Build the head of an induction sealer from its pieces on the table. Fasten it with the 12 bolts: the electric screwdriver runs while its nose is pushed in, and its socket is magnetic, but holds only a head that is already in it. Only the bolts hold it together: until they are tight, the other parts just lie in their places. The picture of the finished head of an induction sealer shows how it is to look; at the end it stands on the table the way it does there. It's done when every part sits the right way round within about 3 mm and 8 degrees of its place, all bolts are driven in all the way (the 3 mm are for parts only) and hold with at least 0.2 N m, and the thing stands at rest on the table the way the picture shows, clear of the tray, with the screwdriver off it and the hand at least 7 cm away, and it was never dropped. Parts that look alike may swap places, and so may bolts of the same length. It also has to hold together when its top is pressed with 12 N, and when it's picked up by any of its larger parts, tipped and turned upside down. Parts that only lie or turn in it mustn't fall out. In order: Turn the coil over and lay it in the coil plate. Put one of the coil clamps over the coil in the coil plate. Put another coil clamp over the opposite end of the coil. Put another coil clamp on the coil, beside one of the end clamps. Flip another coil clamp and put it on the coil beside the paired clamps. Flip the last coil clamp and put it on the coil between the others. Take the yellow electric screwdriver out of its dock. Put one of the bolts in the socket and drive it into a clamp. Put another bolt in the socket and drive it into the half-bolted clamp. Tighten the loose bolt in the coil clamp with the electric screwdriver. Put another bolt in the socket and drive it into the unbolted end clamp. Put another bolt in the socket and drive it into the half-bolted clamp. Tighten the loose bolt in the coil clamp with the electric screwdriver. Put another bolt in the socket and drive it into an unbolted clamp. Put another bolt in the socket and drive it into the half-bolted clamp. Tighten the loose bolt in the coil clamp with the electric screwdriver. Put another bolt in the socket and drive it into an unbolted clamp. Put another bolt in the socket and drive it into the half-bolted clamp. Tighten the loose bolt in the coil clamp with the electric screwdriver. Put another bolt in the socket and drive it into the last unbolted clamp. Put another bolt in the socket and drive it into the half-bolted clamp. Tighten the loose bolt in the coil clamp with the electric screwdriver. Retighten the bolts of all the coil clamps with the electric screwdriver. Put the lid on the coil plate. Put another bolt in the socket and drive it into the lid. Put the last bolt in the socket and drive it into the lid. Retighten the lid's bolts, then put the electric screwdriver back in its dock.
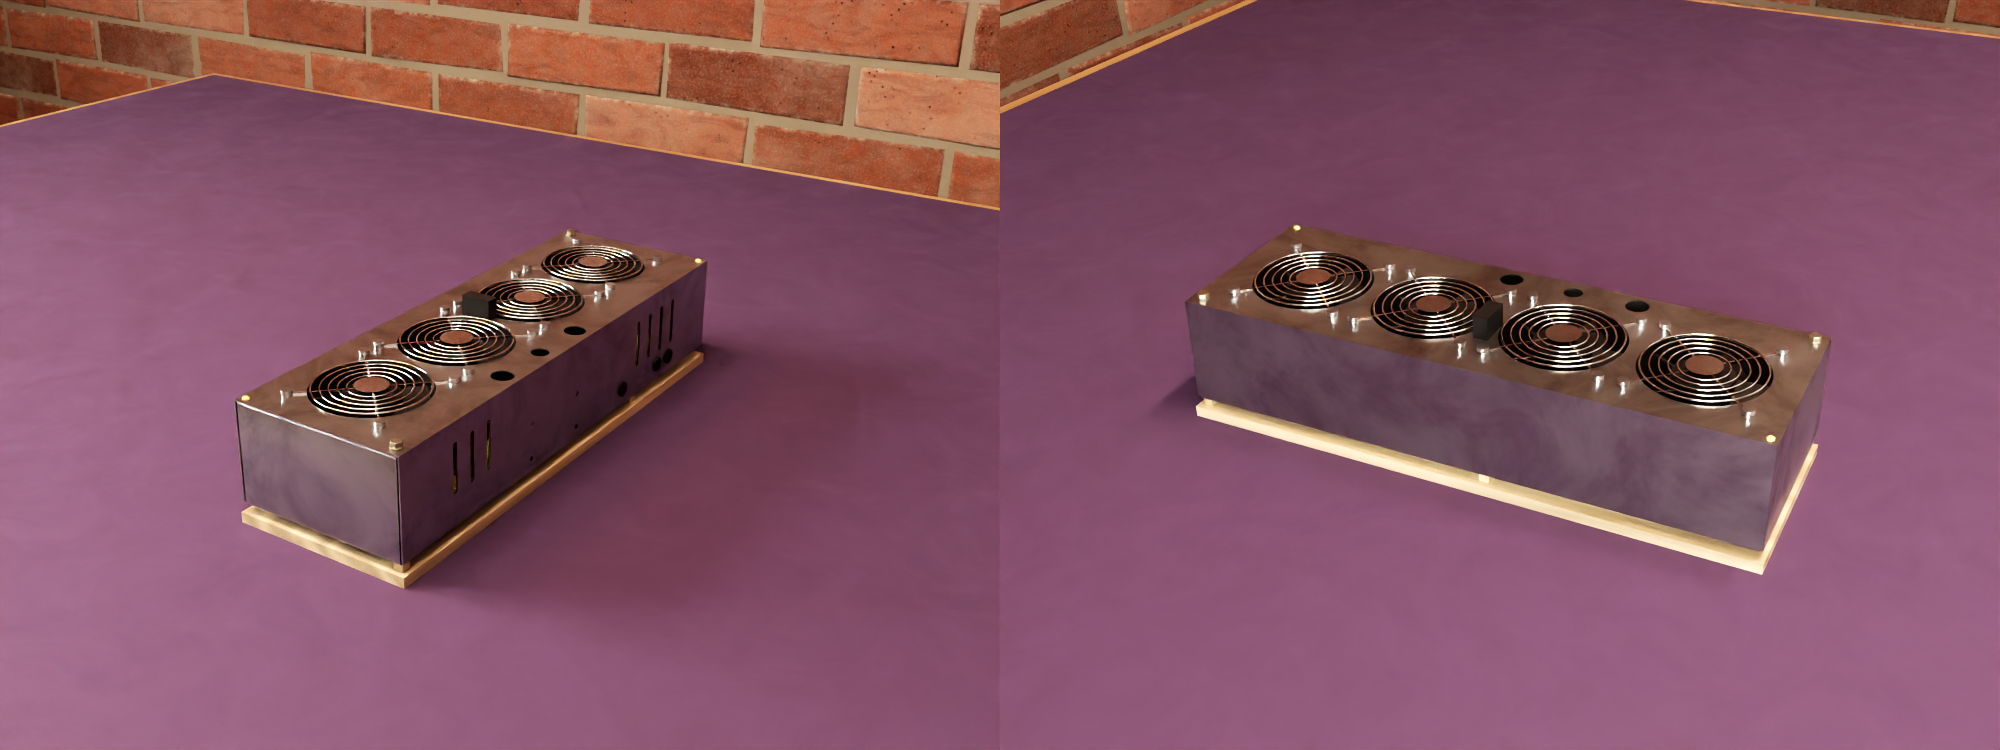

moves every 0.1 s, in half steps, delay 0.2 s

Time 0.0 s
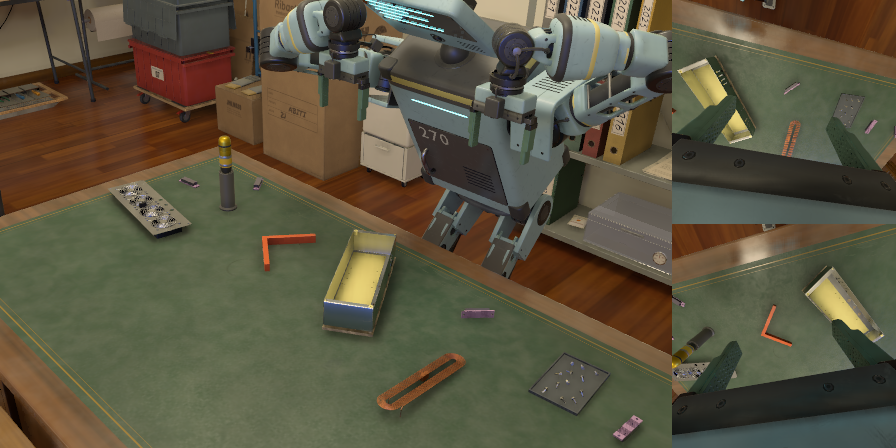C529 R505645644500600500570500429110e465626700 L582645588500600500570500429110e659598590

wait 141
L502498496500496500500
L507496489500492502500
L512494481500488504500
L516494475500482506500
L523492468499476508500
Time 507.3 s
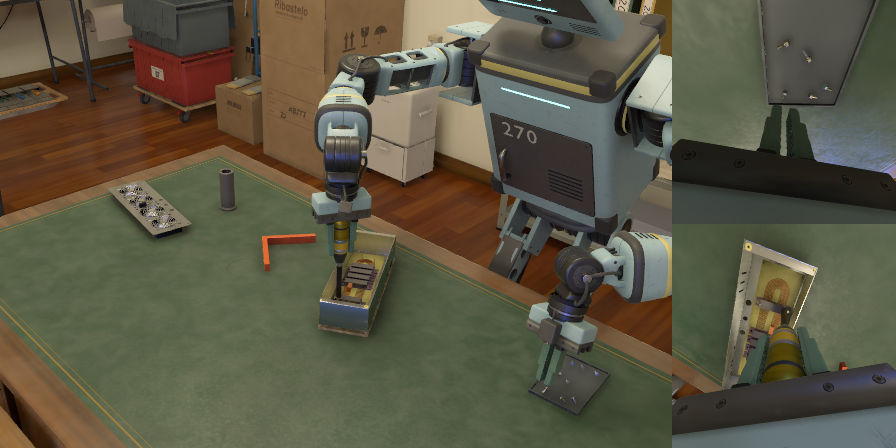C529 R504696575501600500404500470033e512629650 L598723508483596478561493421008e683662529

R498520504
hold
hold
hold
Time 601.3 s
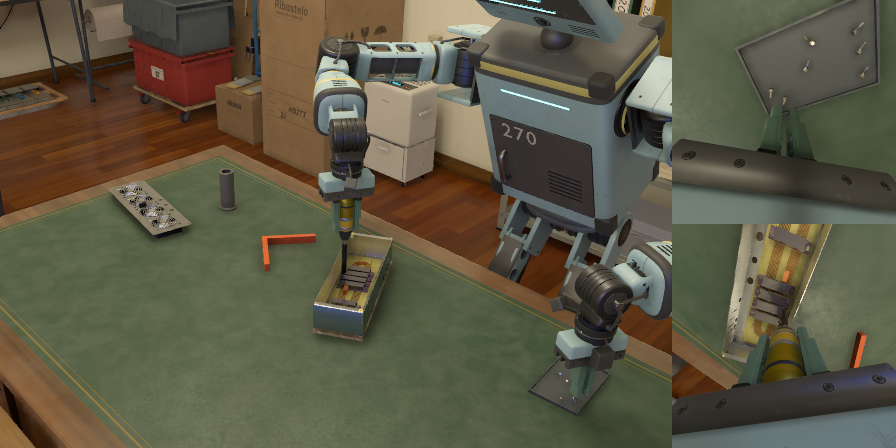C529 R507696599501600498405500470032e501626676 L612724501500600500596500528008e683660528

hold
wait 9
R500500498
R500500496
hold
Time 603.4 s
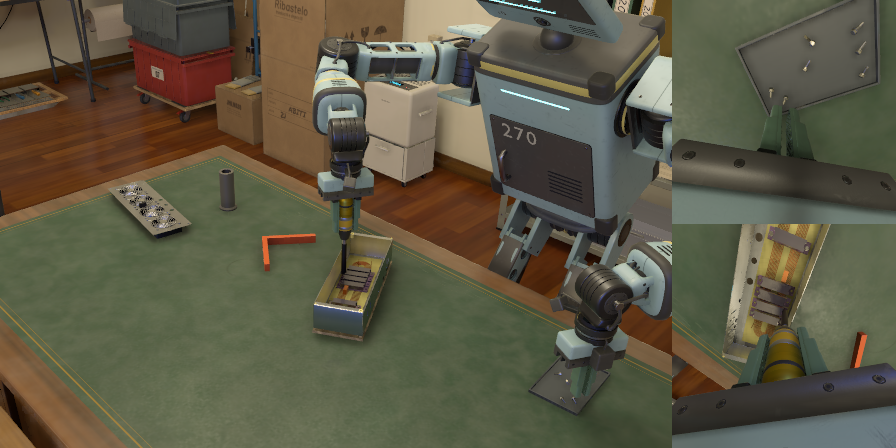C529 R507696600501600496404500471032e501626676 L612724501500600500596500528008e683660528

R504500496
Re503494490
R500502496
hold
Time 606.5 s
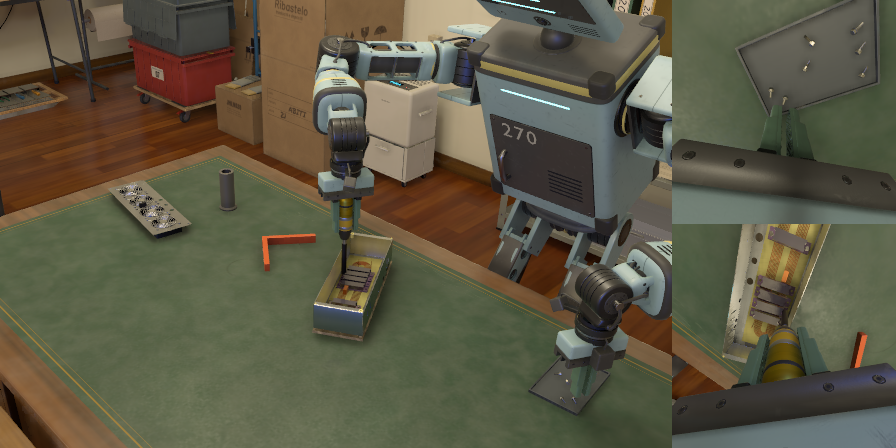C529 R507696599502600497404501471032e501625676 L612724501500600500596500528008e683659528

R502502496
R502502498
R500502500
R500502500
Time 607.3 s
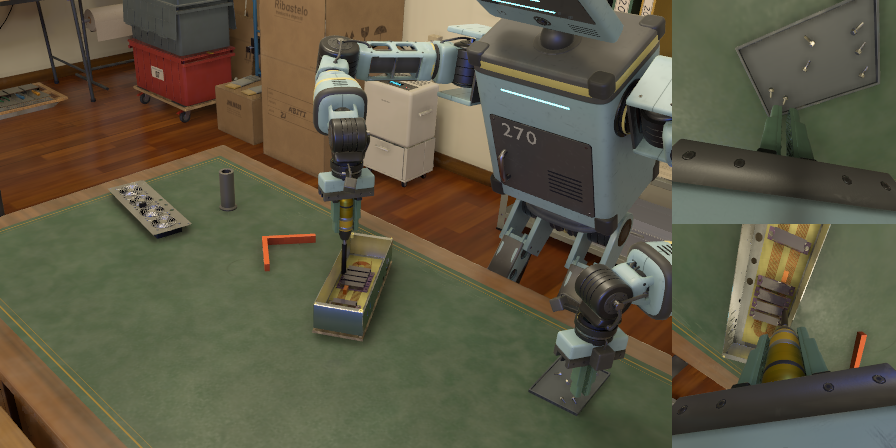C529 R507696599501600497404500471032e501625676 L612724501500600500596500528008e683659528

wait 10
R500506498
R500510500
R500510500
hold
R498508498
hold
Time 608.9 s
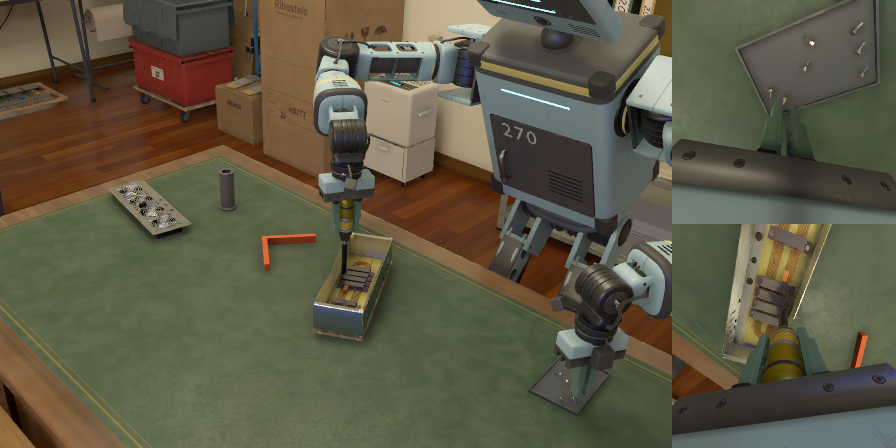C529 R507697599501600497404500471032e501626676 L612724501500600500596500528008e683659528

hold
hold
hold
hold
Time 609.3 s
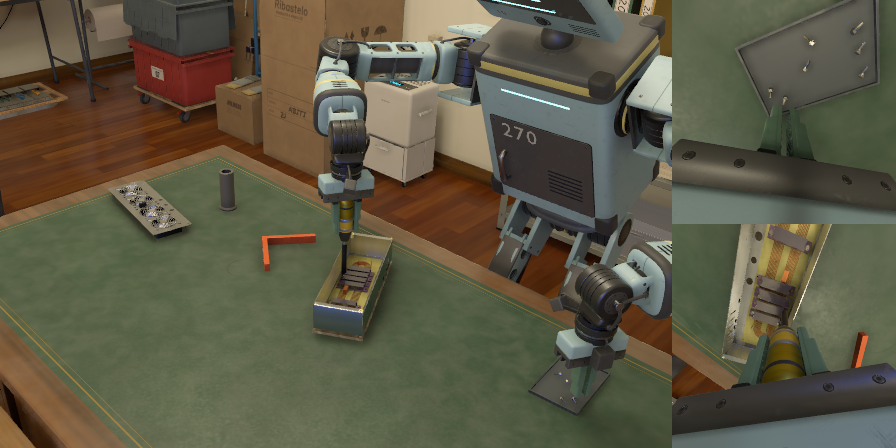C529 R507697599501600497404500471032e501626676 L612724501500600500596500528008e683659528

hold
hold
hold
hold
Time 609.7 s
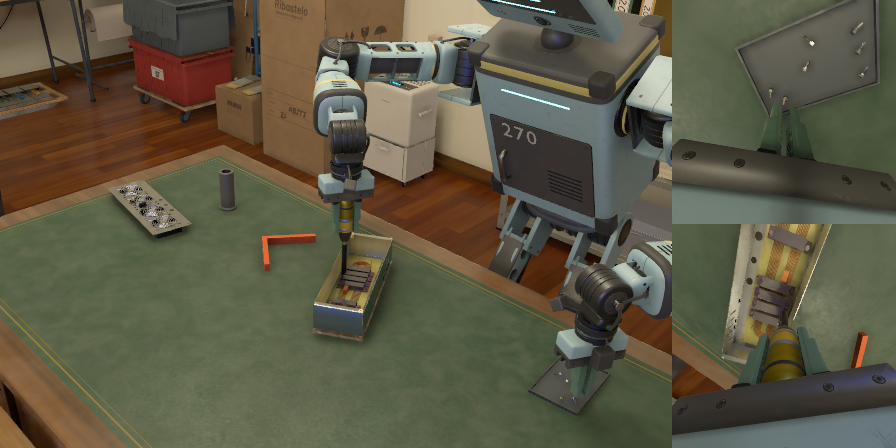C529 R507697599501600497404500471032e501626676 L612724501500600500596500528008e683659528

hold
R500502500
R500498500
R500498500
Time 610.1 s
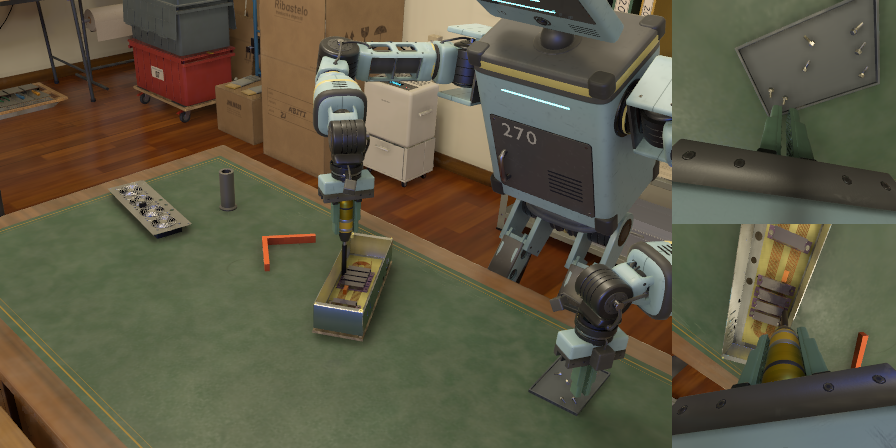C529 R507697599501600497404500471032e501626676 L612724501500600500596500528008e683659528

hold
hold
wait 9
R500498498
hold
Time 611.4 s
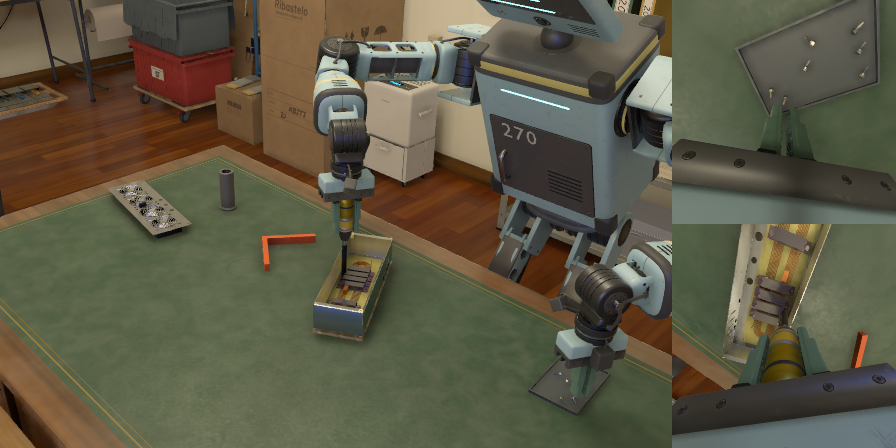C529 R507697599501600497404500471032e501626676 L612724501500600500596500528008e683659528

R500494498
R500490498
R500486498
hold
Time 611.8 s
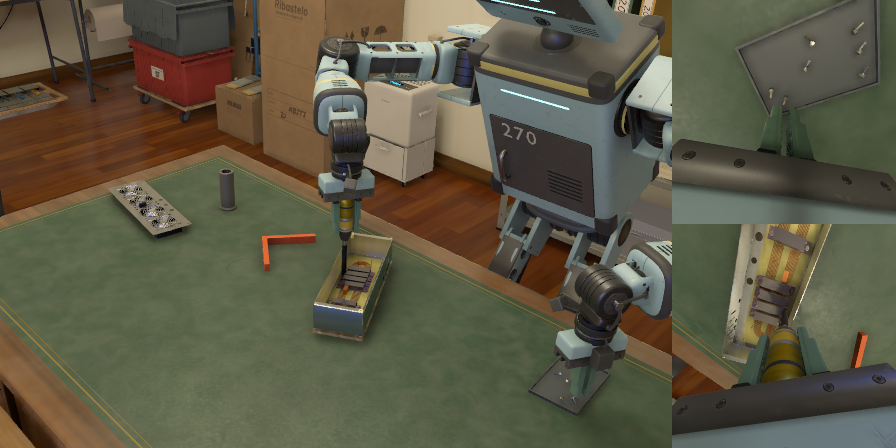C529 R507696599501600497404500471032e501626676 L612724501500600500596500528008e683659528

hold
hold
hold
hold
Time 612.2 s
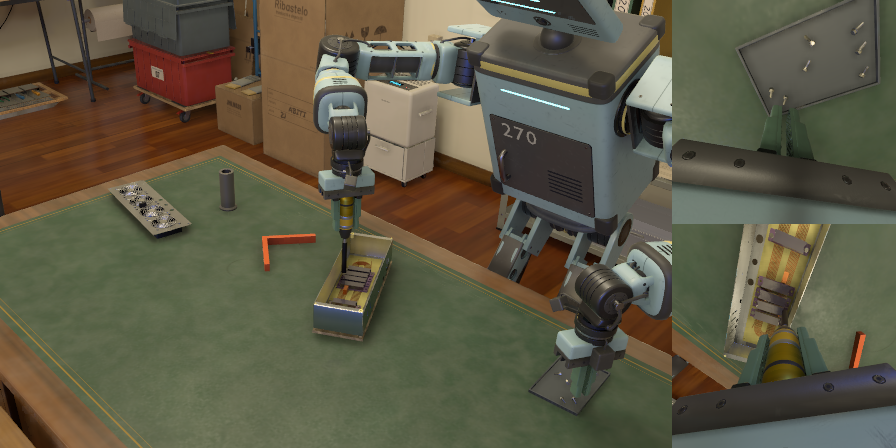C529 R507695599501600497404500471032e501625676 L612724501500600500596500528008e683659528

hold
hold
hold
hold
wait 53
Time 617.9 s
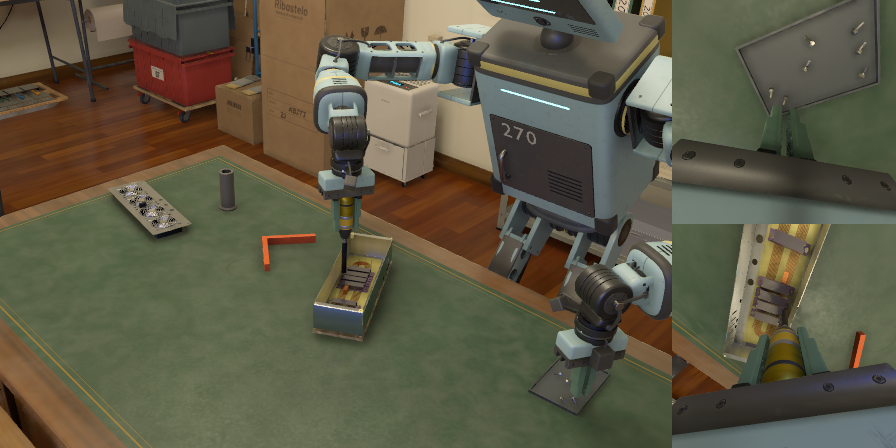C529 R507695599501600497404500471032e501625676 L612724501500600500596500528008e683659528

hold
hold
hold
hold
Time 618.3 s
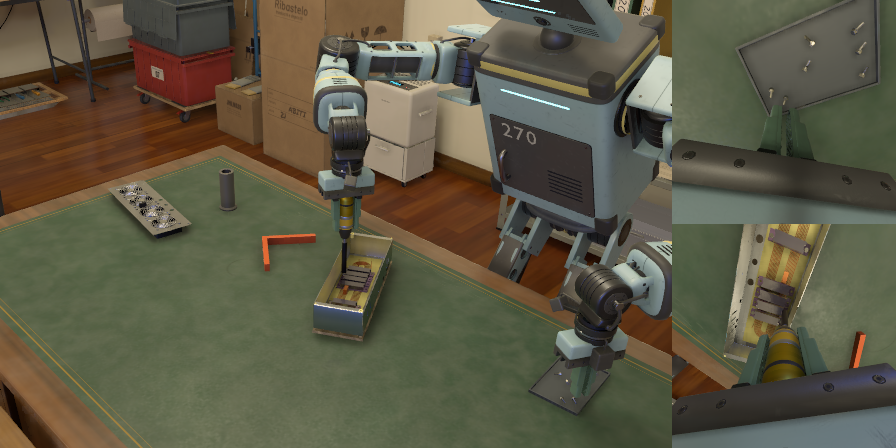C529 R507695599501600497404500471032e501625676 L612724501500600500596500528008e683659528

hold
hold
hold
hold
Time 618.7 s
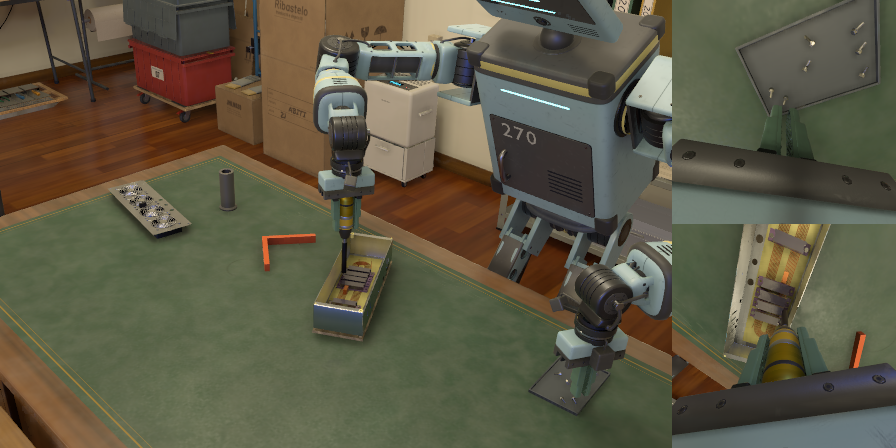C529 R507695599501600497404500471032e501625676 L612724501500600500596500528008e683659528

hold
hold
hold
hold
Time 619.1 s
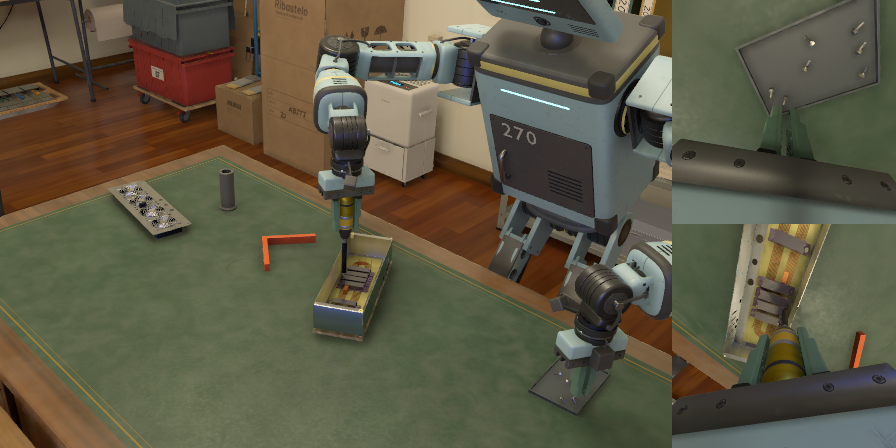C529 R507695599501600497404500471032e501625676 L612724501500600500596500528008e683659528

hold
hold
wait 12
R500490500 L500504500496500498504
R500476500 L500514502491500491500
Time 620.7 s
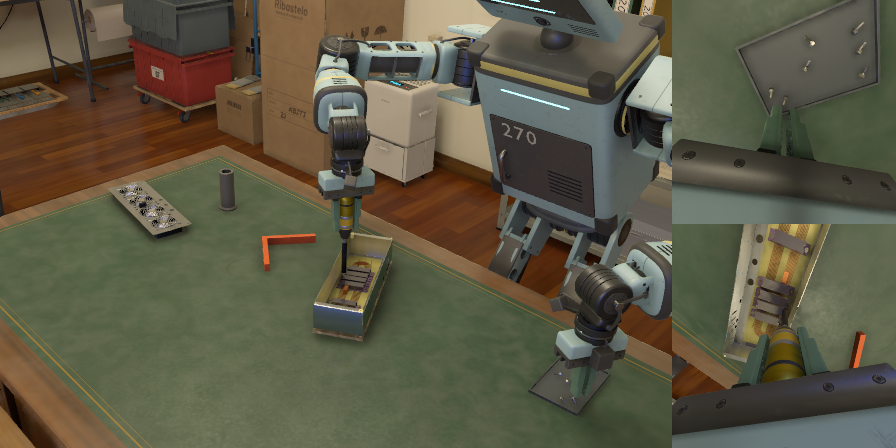C529 R507695599501600497404500471032e501625676 L612724501500600500596500528008e683659528

R502458500 L498522506487500487500
R502440502 L498524506487500487500
R500436502 L500520504491500491500
R500446502 L500516502
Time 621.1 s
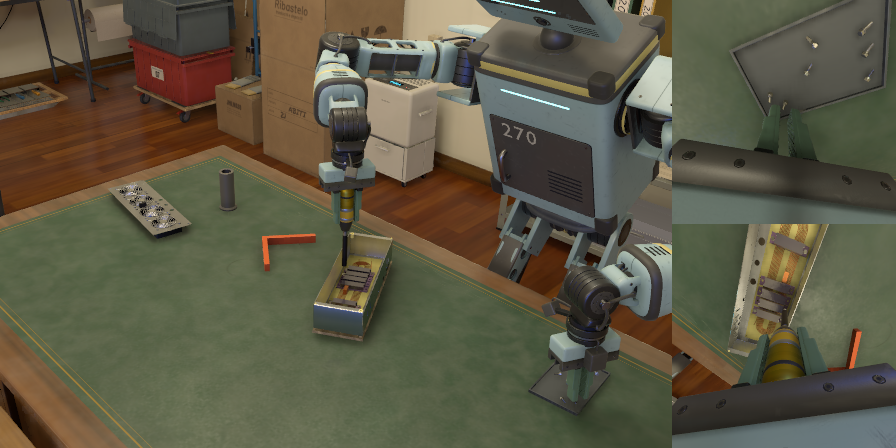C529 R507687599501600497404500471032e501621677 L611728502508599492596495528012e680661528

R502466500 L502510498
Re502486498
L500504498e498498500
hold
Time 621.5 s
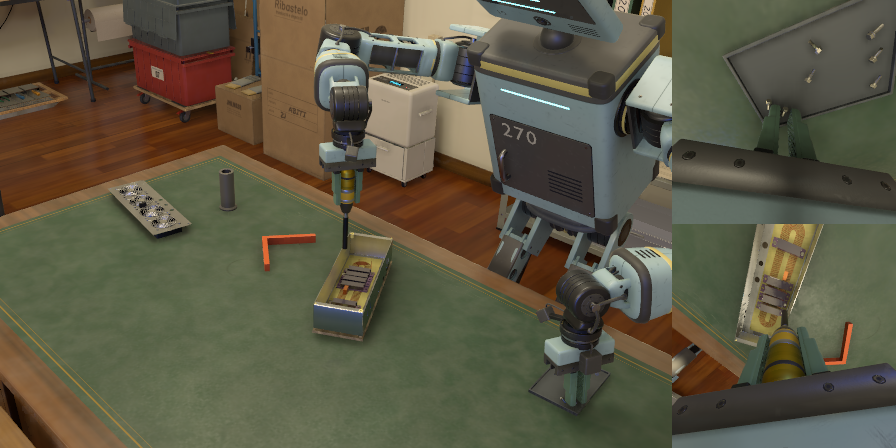C529 R508679599501600497404500471032e502617678 L611730502510599490596494528012e679663529

R498496498 L500504498500500500496
L502504502
hold
L500504500500502500497
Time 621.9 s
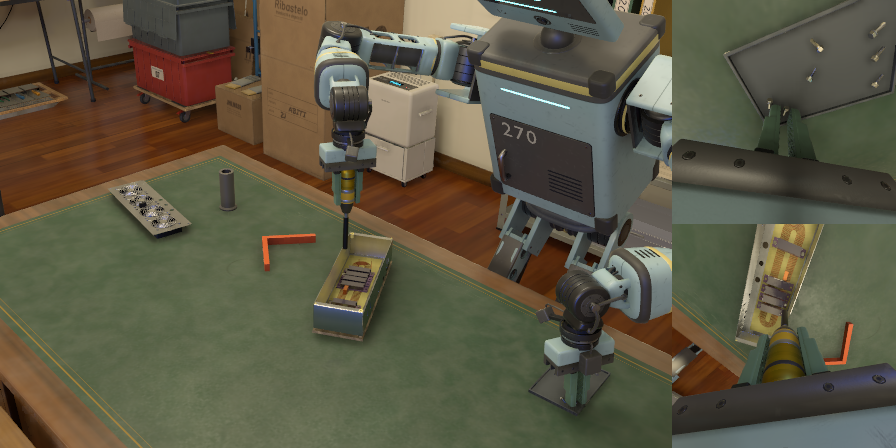C529 R507679599501600497404500471032e502617677 L611730502510599490596493528007e679662529

L500502502
L500498504
L499496508
L499496514
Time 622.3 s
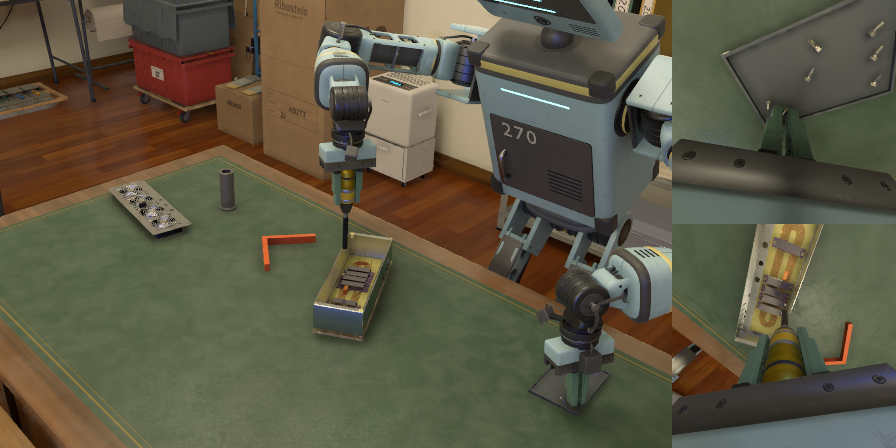C529 R507679599501600497404500471032e502617677 L611730502510599490596493528006e679662529

L497498518
L497502516
L497504512
L499504508
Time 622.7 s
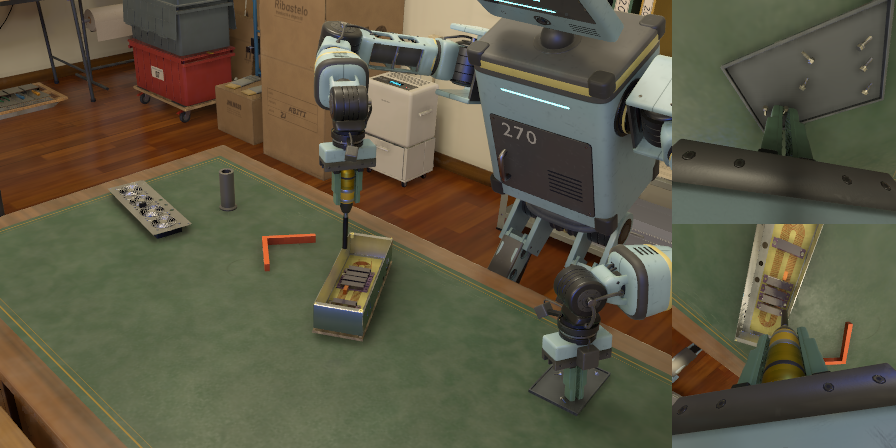C529 R507679599501600497404500471032e502617677 L611729506510599490596493527006e680662529

L500504504500498500505
hold
hold
hold
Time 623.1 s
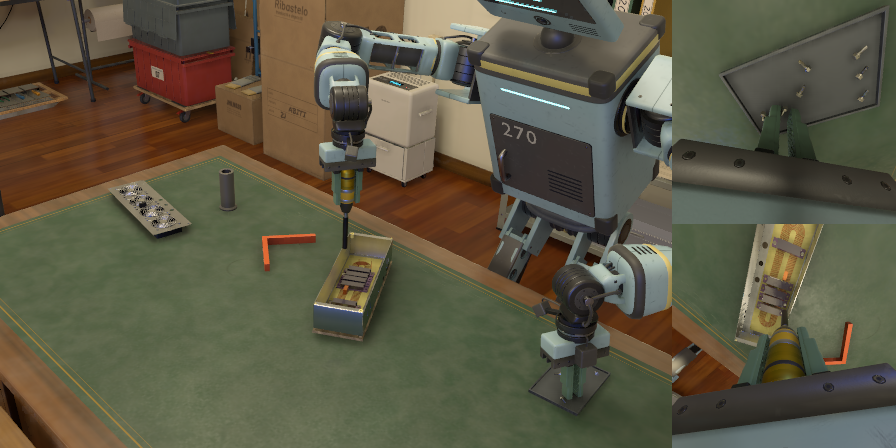C529 R507679599501600497404500471032e502617677 L611730507510599490596493528011e680662529

L500504498504502504500
L500504494509502509500
L503504490513500513500
L503504486513498513500
L503504488509500511500
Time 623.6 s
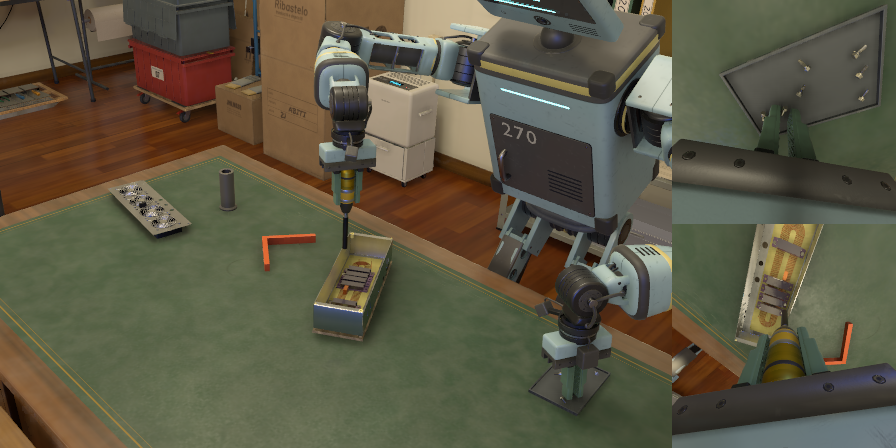C529 R507679599501600497404500471032e502617677 L611730507507600493596495527011e681662529

hold
hold
hold
L500502498500498500496
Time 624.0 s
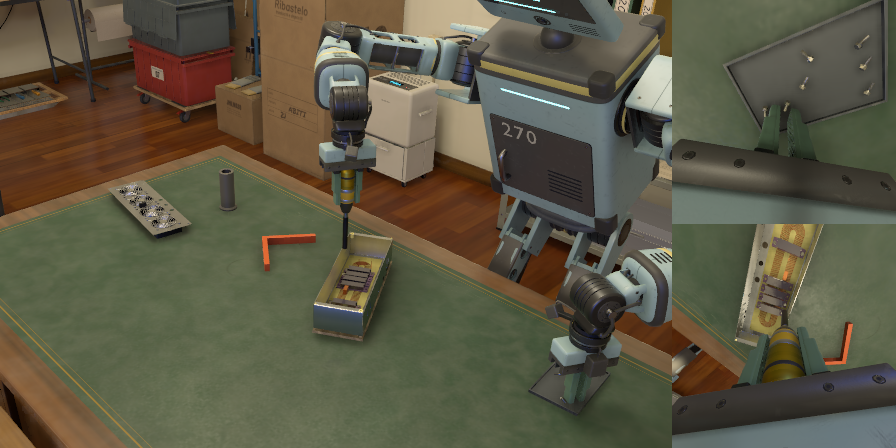C529 R507679599501600497404500471032e502617677 L611730505500600500596500527011e684662529

hold
hold
hold
hold
L500502500500502500504
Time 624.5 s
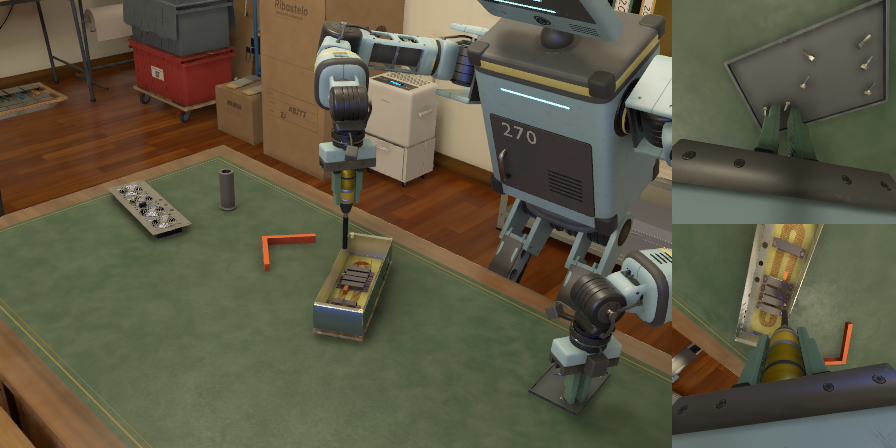C529 R507679599501600497404500471032e502617677 L611730504500600500596500528011e683662529

hold
L500502500500500500500
L500502504
L499502508
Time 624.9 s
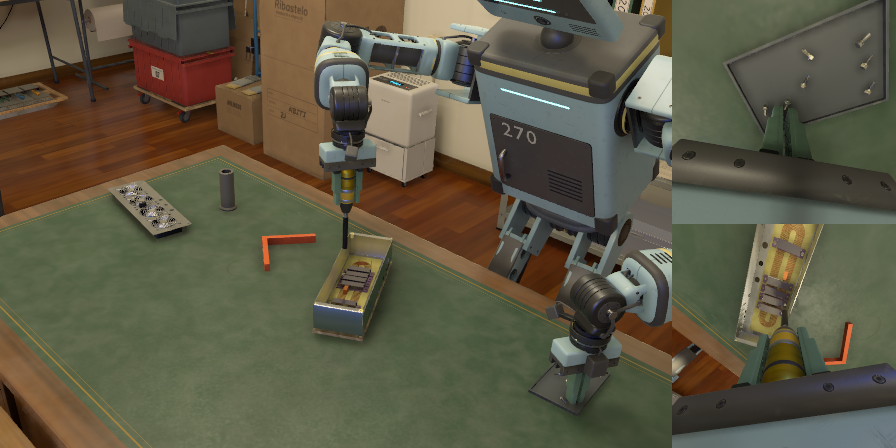C529 R507679599501600497404500471032e502617677 L611730504500600500596500527005e683662529

L497502510
L497502512
L497502510
hold
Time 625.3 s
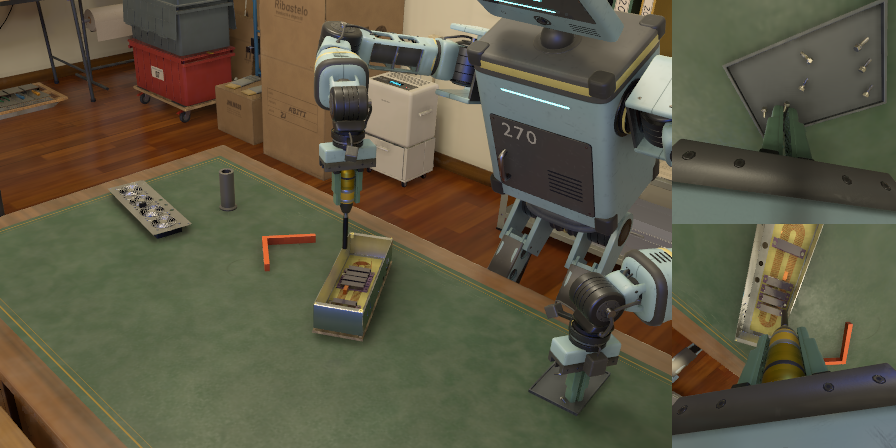C529 R507679599501600497404500471032e502617677 L611730506500600500596500528005e684662529

L500504502
L500504502500500500495
hold
hold
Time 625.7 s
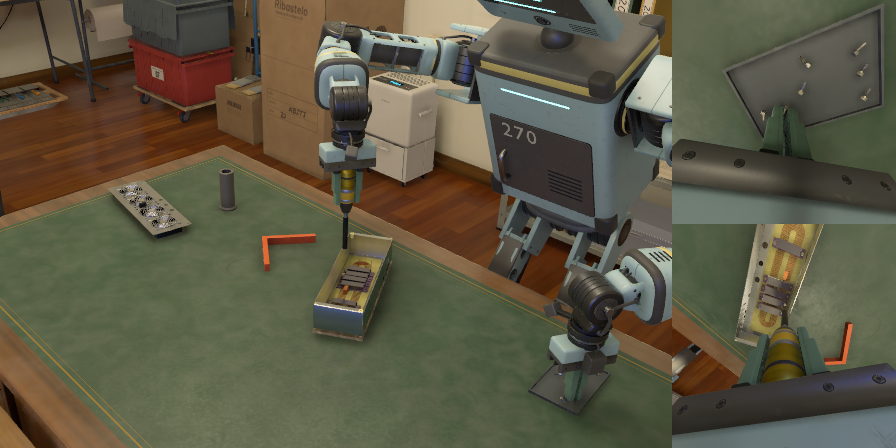C529 R507679599501600497404500471032e502617677 L611730506500600500596500528002e684662529

hold
hold
hold
hold
hold
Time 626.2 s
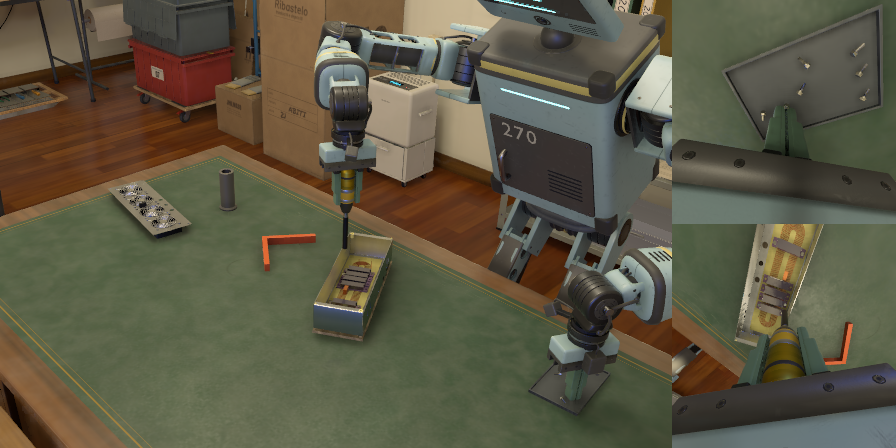C529 R507679599501600497404500471032e502617677 L611730506500600500596500527001e684662529

hold
hold
hold
hold
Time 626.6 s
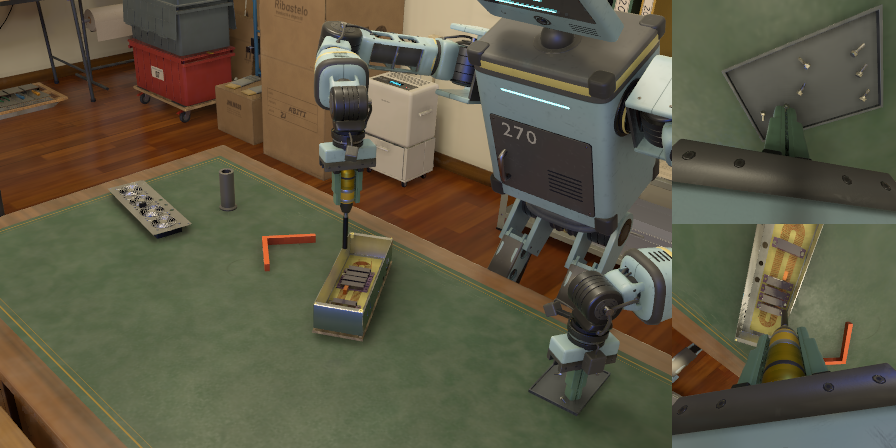C529 R507679599501600497404500471032e502617677 L611730506500600500596500527001e684662529

hold
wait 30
R504496496 L500494500
R513494491 L498480502
R526490480 L491468507504498504500
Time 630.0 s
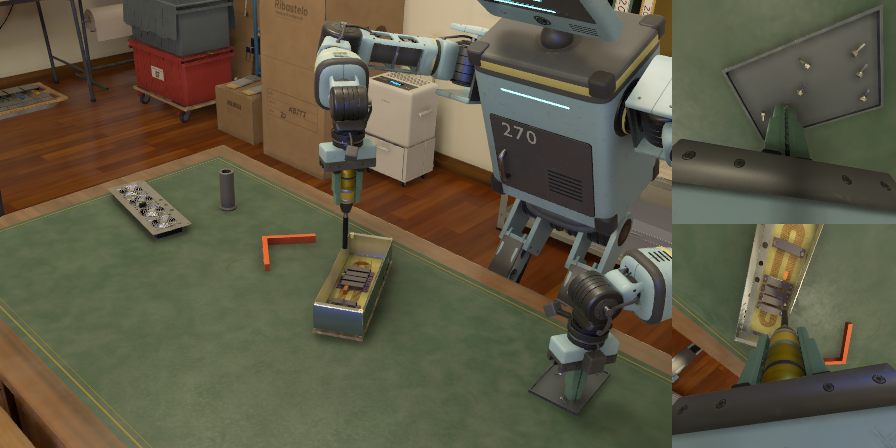C529 R508679599501600497404500471032e502617677 L611730507500600500596500527002e684662529

R543486469 L482466521511496509500
R561480459 L465470539523494516500
R574476450 L441476558534492523500e486506499
R580474446 L428478573542488527500
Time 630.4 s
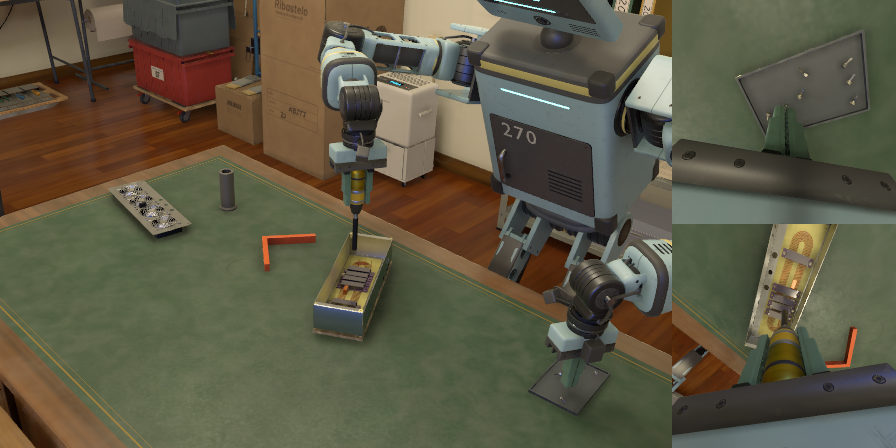C529 R516676593501600497404500471032e504615670 L607723511493599509595504530002e684661529

R581472444 L426476580548488530500
R583472444 L425472586552488530500
R583474444 L421468586554488530500
R583474442 L419466584554488528500
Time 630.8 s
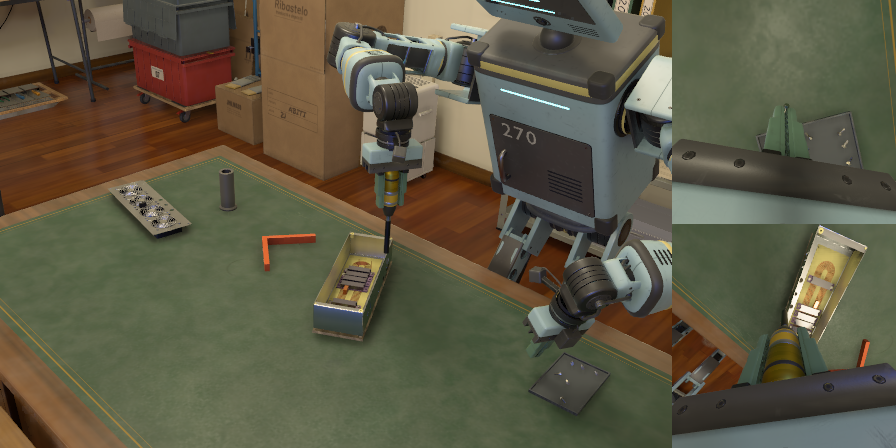C529 R533671580501600497404500471032e511612656 L591718529472587540591510541002e680666531

R581474442 L417466582554490528500
R574476448 L416466580554490526500e460546525
R562478455 L418464580554492526500
R545490469 L424466574552494524500
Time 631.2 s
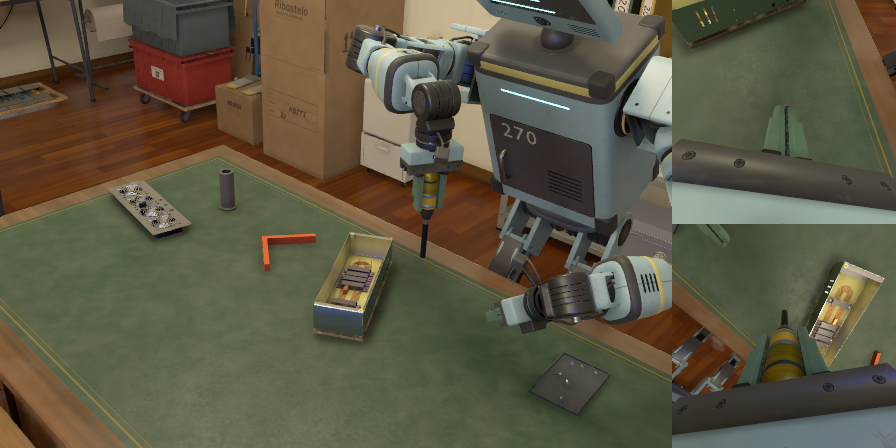C529 R549666569501600497404500471032e519610644 L576711545455561565586509551002e675674534

R527508484 L435470567546494522500
R513516493 L450476552537496517500
R504510498 L467482536523498510500
L482490519512500505500
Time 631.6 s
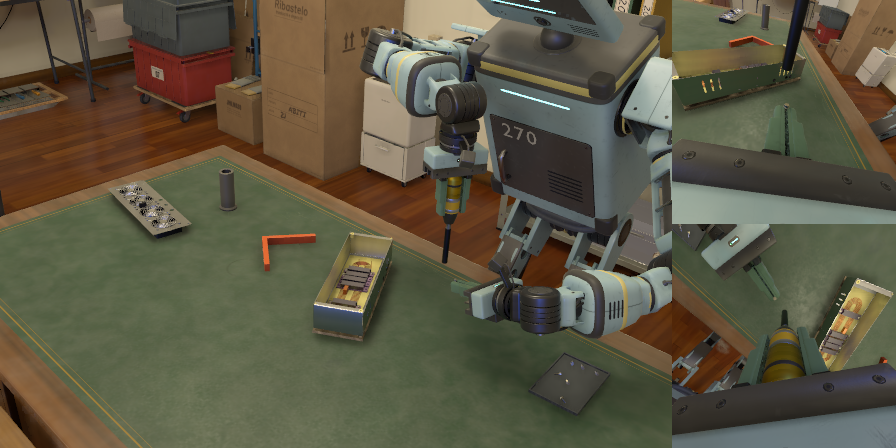C529 R557666563501600497404500471032e527610636 L559703561444523580582502557002e663686543

L493496508506500502500
hold
hold
hold
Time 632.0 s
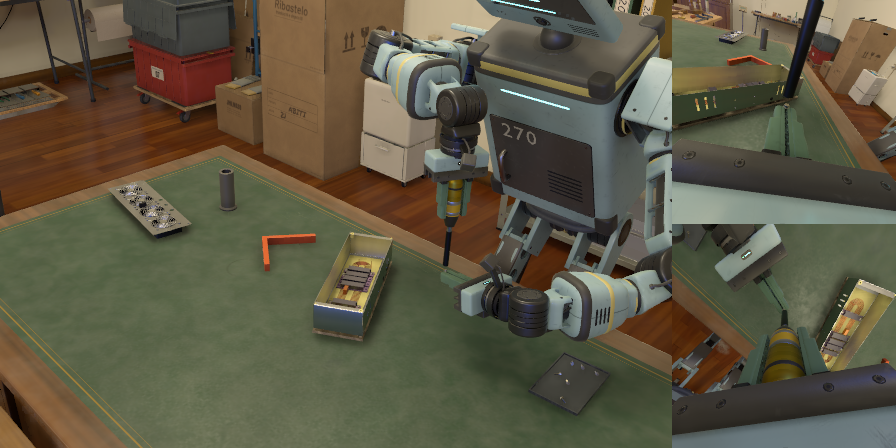C529 R557667563501600497404500471032e527611636 L557702564443517581582500557002e661688545

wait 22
R502504502
R502514504e500500500
R502514502 Le502496496
R500508500e500500500 L500498500
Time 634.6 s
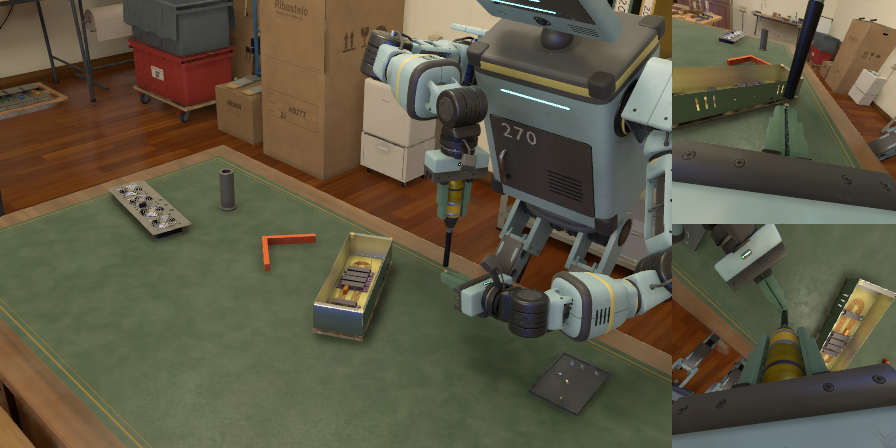C529 R558668563501600497404500471032e527611636 L557702564444517581582500557002e661687546

R502512500
R504496496
R506510502
R502504504
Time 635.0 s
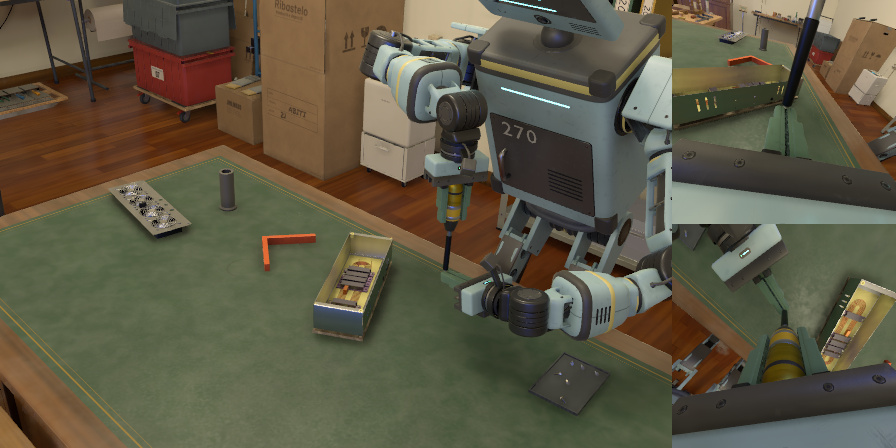C529 R558670563501600497404500471032e527611636 L557702564444518581582500557002e661687545

R498502504
R496504504
R496504502
R498504498
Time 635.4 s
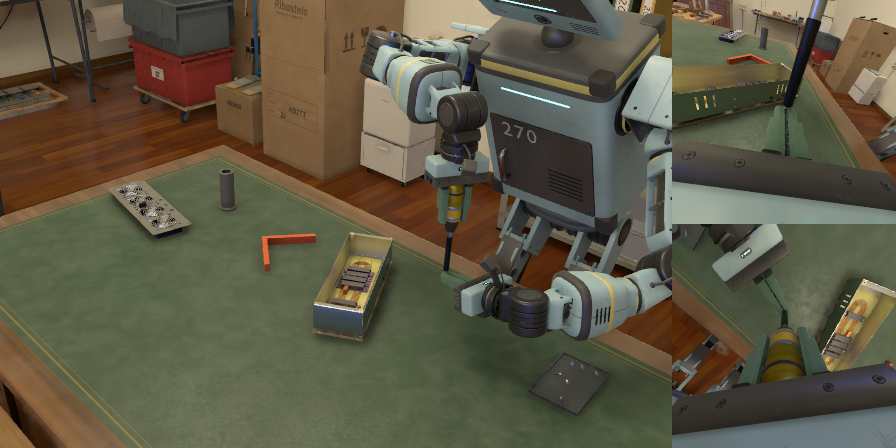C529 R558670564501600496404500471032e526611636 L557702564444518581582500557002e661687545

R500504496
R502504496
R502506500
R500508504
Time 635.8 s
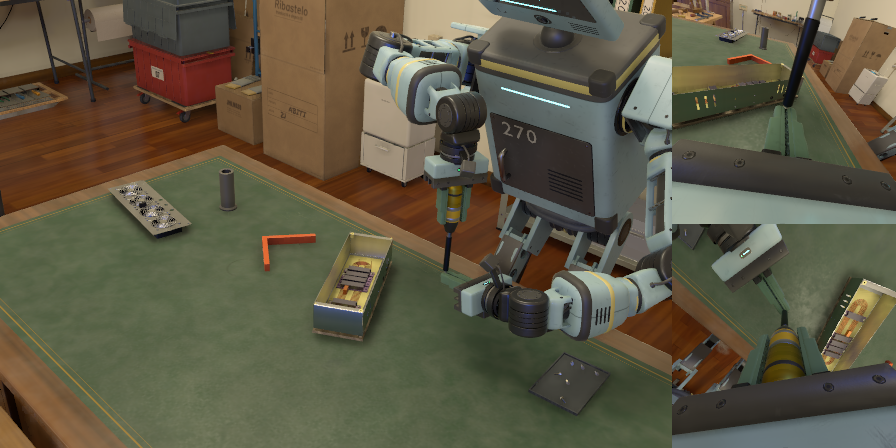C529 R558670563501600497404500471032e527611635 L557702564444518581582500557002e661687545

R498510504
R498512502
R500512500
R500512498
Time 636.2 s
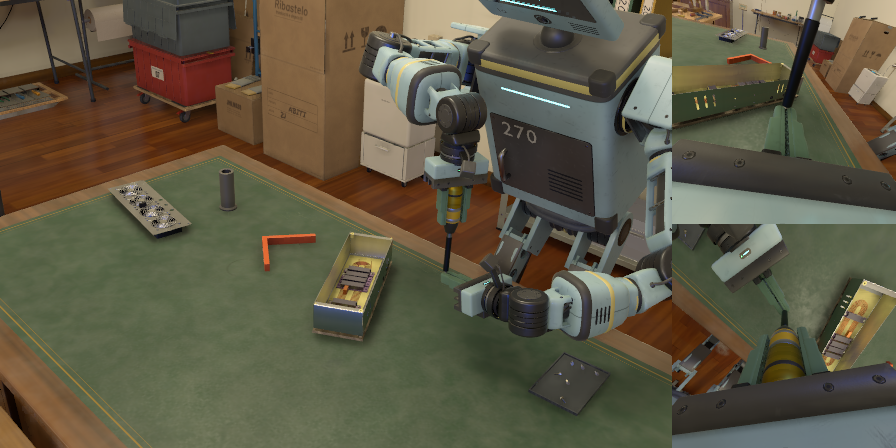C529 R558671563501600496404500471032e527612636 L557703564444518581582500557002e661687545

hold
L500496500
R500504502500500500500
R500502502
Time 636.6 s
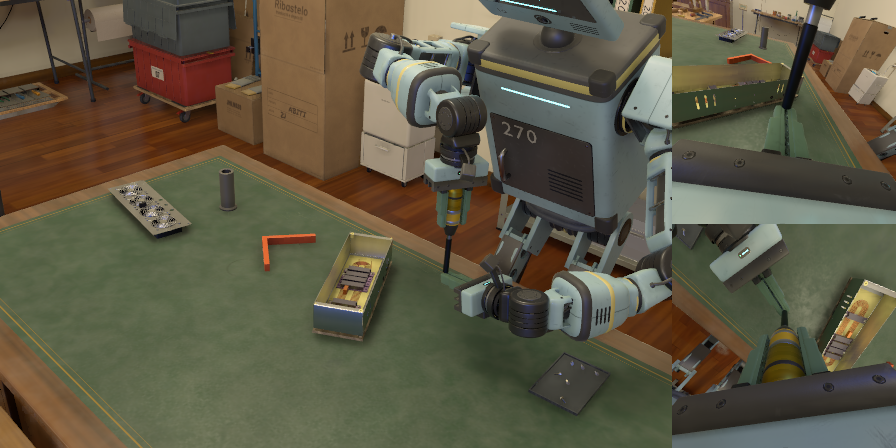C529 R558671563501600497404500471032e527612635 L557703564444518581582500557002e661687545

R500498502
R500498500
R500500500
hold
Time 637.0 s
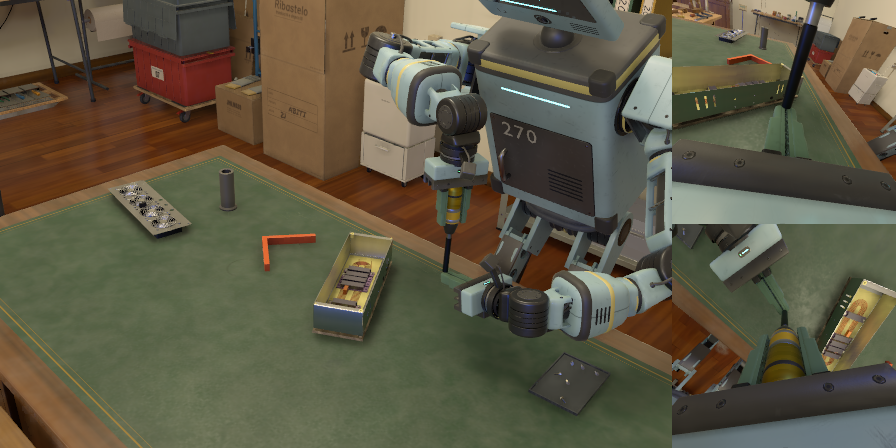C529 R558670563501600497404500470032e527612636 L557702564444518581582500557002e661687545

hold
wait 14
L500498500500500500514
L500498500500500500510
hold
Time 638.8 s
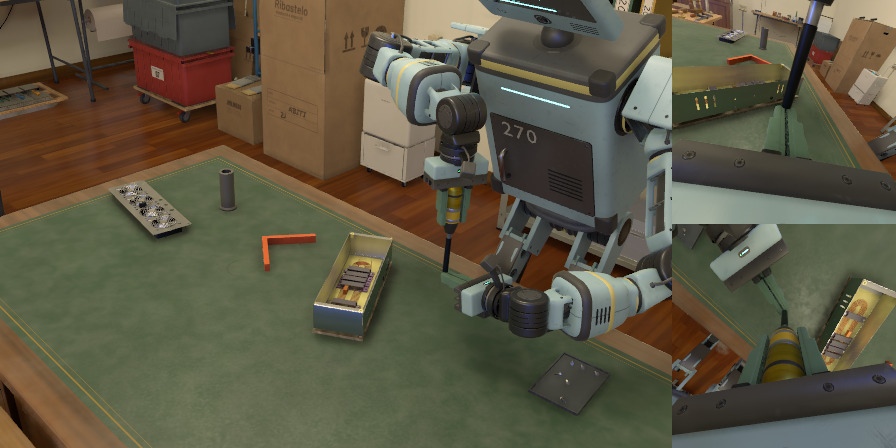C529 R558670563501600497404500471032e527612636 L557702564444518581582500557004e661687545

hold
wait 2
R502496500
R502492500
R502486500
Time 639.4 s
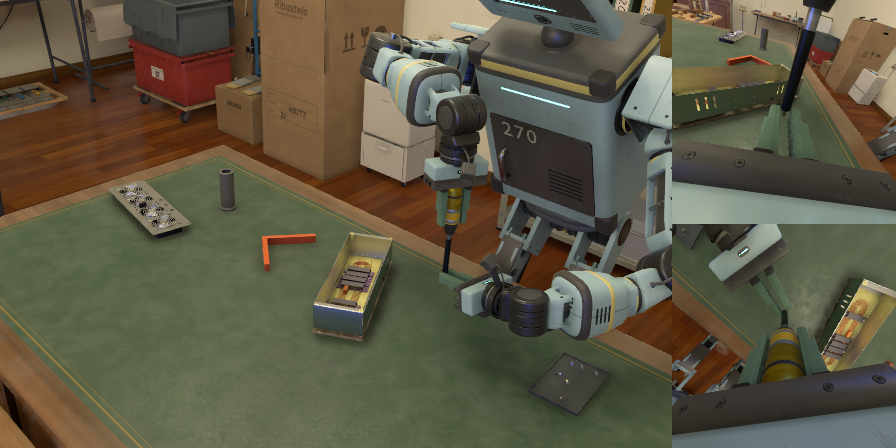C529 R558671563501600497404500471032e527612636 L557702564444518581582500557012e661686545

R500478500
R500478500
R500486500
hold
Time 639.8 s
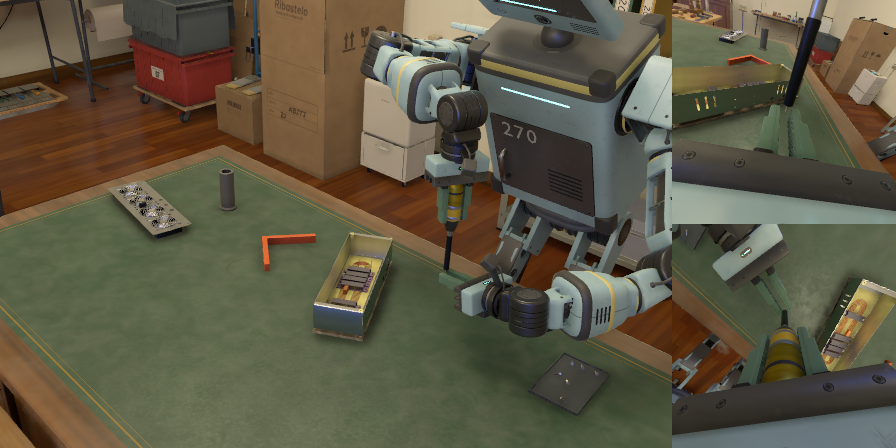C529 R558668563501600497404500471032e527610636 L557702564444518581582500557012e661686545

hold
hold
hold
hold
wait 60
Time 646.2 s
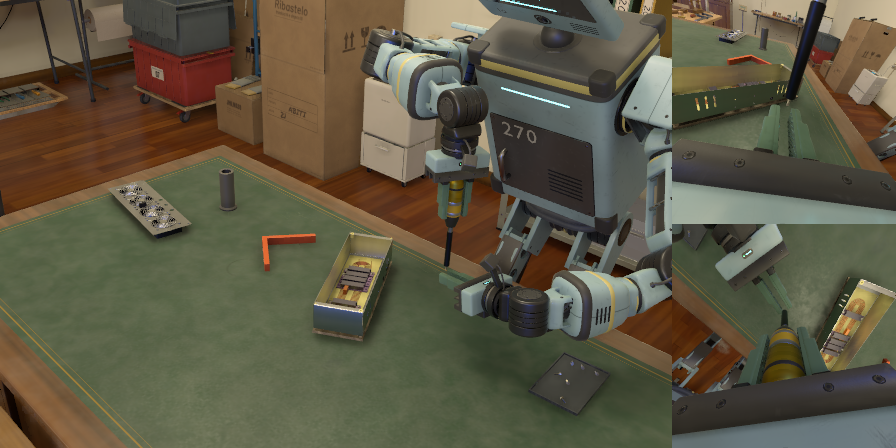C529 R558667563501600497404500471032e527610636 L557702564444518581582500557012e661687545

hold
hold
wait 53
R496500504 L502502496498500500497
R489500509 L509506491494500498500
